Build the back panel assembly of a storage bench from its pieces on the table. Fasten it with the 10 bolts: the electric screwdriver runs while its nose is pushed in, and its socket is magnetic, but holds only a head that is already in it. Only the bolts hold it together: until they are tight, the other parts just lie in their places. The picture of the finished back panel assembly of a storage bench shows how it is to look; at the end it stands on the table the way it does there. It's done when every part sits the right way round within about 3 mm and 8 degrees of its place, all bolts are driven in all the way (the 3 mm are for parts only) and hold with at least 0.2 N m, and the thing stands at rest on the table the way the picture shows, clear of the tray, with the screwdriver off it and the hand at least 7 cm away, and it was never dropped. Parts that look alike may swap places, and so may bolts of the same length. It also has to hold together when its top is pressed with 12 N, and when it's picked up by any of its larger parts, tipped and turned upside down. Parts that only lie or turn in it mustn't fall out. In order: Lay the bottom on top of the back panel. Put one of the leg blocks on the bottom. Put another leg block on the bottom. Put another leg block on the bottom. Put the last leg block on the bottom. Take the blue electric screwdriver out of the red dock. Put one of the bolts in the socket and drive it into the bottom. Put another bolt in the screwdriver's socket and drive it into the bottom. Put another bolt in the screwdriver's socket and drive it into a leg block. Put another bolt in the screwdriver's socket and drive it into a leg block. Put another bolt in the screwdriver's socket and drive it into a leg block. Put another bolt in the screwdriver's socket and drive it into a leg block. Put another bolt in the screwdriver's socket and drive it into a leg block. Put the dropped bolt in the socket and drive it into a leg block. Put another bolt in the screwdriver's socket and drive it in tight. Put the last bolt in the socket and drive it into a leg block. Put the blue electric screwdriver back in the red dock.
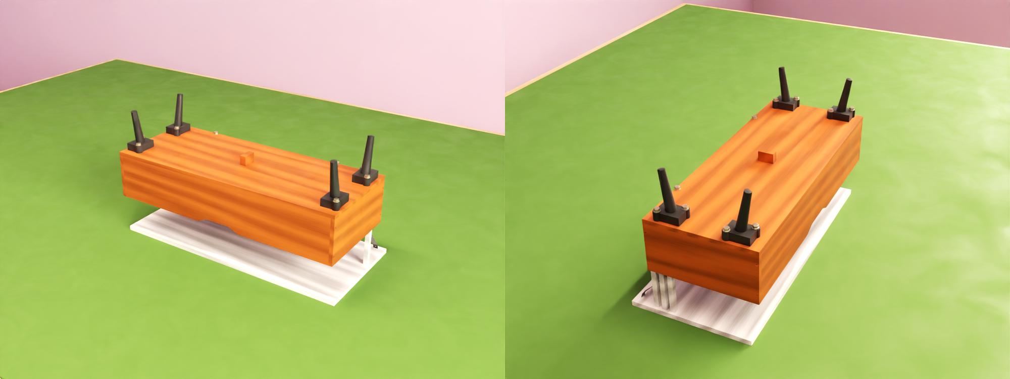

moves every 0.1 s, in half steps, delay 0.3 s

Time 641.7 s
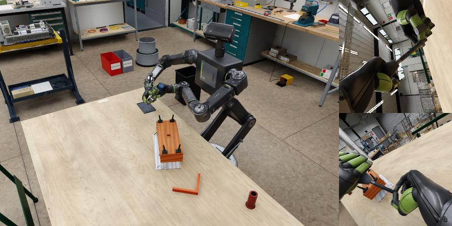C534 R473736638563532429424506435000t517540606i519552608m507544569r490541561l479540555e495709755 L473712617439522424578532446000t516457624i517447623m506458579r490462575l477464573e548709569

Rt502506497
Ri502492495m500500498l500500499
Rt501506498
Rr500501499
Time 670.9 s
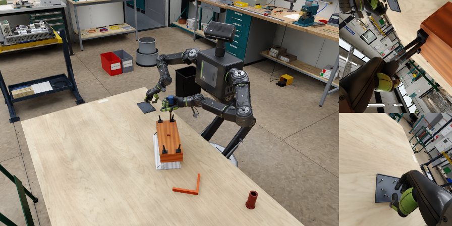C534 R467758669496600500400496498002t518535606i518559608m506543574r490540566l479539559e486705746 L490711578417514446553485416000t516457624i517447623m506458579r490462575l477464573e598690534

hold
hold
hold
hold
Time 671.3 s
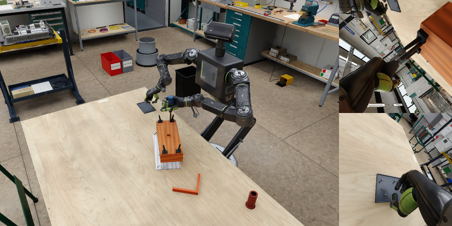C534 R467758669496600500400496498002t518535606i518559608m506543574r490540566l479539559e486705746 L490711578417514446553485416000t516457624i517447623m506458579r490462575l477464573e598690534

hold
hold
hold
hold
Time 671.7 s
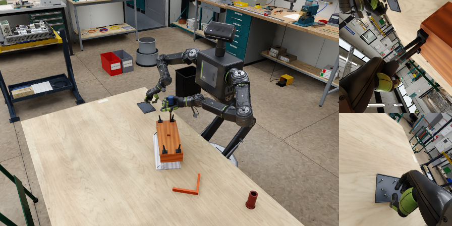C534 R467758669496600500400496498002t518535606i518559608m506543574r490540566l479539559e486705746 L490711578417514446553485416000t516457624i517447623m506458579r490462575l477464573e598690534

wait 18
Lt503486495
hold
hold
Lt502486495
hold
hold
hold
hold
hold
hold
hold
hold
hold
hold
hold
hold
hold
hold
hold
hold
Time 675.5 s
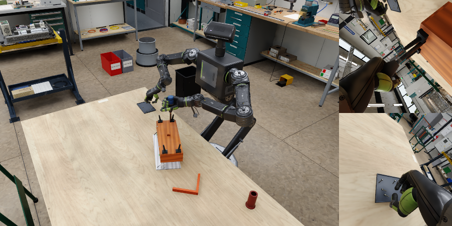C534 R467758669496600500400496498002t518535606i518559608m506543574r490540566l479539559e486705746 L490711578417514446553485416000t516457624i517447623m506458579r490462575l477464573e598690534

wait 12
R500504500
R499518498 L501500502
R501530497 L501498502
R499536498 L503496501
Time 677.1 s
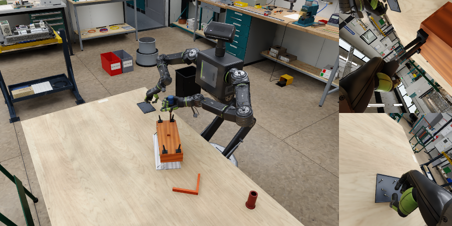C534 R467758669496600500400496498002t518535606i518559608m506543574r490540566l479539559e486705746 L490711578417514446553485416000t516457624i517447623m506458579r490462575l477464573e598690534

R500536500500498500500 L502496499
R501528502 L500498496504498500500
R501518502 L499500491511498495500
L496502486516498492500
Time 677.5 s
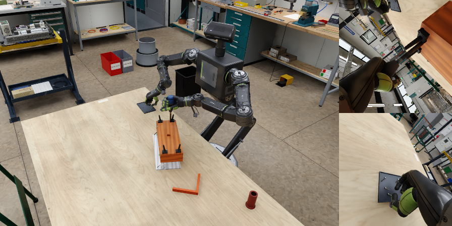C534 R466764669496600501400496498002t518535606i518559608m506543574r490540566l479539559e487708746 L490711578417514446553485416000t516457624i517447623m506458579r490462575l477464573e598690534

L493504481522498489500
L493508481525496487500
L493510481525496487500
L493512481527496486500e501480497
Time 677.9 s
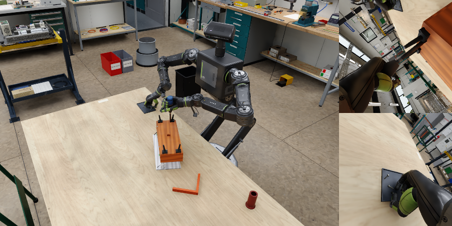C534 R466769669496600501400496497002t518535606i518559608m506543574r490540566l479539559e488709746 L489712575419522446553490416000t516457624i517447623m506458579r490462575l477464573e599688534

L494512483527496486500
L496512486522498489500
L498508492515498491500
L500502496510498494500
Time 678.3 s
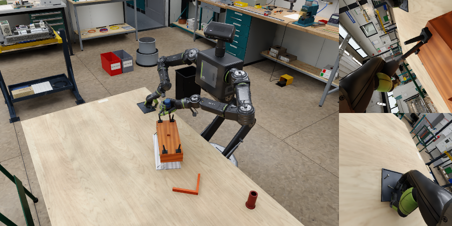C534 R466769669496600500400496497002t518535606i518559608m506543574r490540566l479539559e488709746 L487715571423538449555499417000t516457624i517447623m506458579r490462575l477464573e599686533

hold
L503492501503500498500
L502490499
L502490499
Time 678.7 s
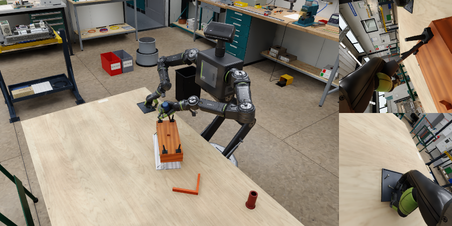C534 R466769669496600501400496497002t518535606i518559608m506543574r490540566l479539559e488709746 L486718569426548453556506418000t516457624i517447623m506458579r490462575l477464573e599684533

L501490497
hold
hold
hold
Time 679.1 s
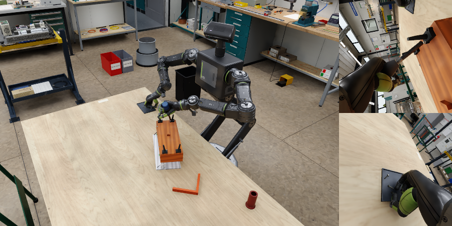C534 R466769669496600500400496497002t518535606i518559608m506543574r490540566l479539559e488709746 L486717568426549454556506417000t516457624i517447623m506458579r490462575l477464573e599682533

hold
hold
hold
Lt501486495
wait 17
Rt499500501 Lt502486495
hold
hold
Lt502486494
hold
hold
hold
R501500502500502500500
R501500502500508500500t500499500
R500500500500516500500
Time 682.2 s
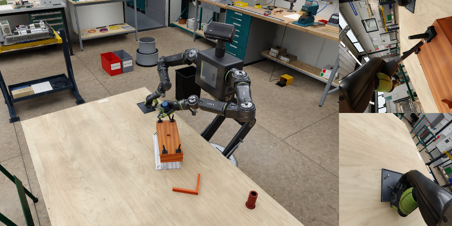C534 R466769669496600501400496497001t517535607i518559608m506543574r490540566l479539559e488709746 L486716568426549453556506418000t516457624i517447623m506458579r490462575l477464573e599682533

R498500501500520500500
R498500501500518500500
Rt501500500
hold
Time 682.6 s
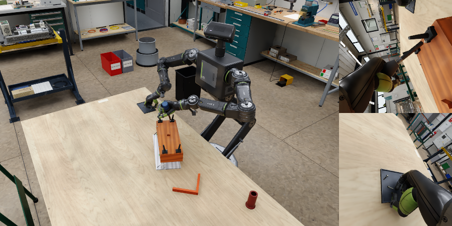C534 R466769669497600501400497507002t517535607i518559608m506543574r490540566l479539559e487711743 L486716568426549453556506418000t516457624i517447623m506458579r490462575l477464573e599682533

R503500501
hold
hold
R501500502
